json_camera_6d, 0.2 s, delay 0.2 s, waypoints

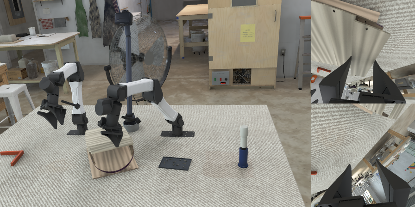R -480 106 1519, 5 92 -39, 66 -33 -68, 69. L -187 183 1452, -26 92 28, 32 36 -88, 61. Camera 852, -8 -92 -37
{"right": {"position": [-0.480, 0.106, 1.519], "rotation": [0.750, 0.224, 0.623, 0.660, -0.327, -0.677], "gripper": 0.069}, "left": {"position": [-0.187, 0.183, 1.452], "rotation": [0.911, 0.132, 0.390, 0.323, 0.358, -0.876], "gripper": 0.061}}

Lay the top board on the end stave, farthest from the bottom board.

{"right": {"position": [-0.480, 0.107, 1.519], "rotation": [0.748, 0.225, 0.625, 0.662, -0.329, -0.674], "gripper": 0.069}, "left": {"position": [-0.188, 0.204, 1.458], "rotation": [0.922, 0.129, 0.365, 0.298, 0.365, -0.882], "gripper": 0.057}}
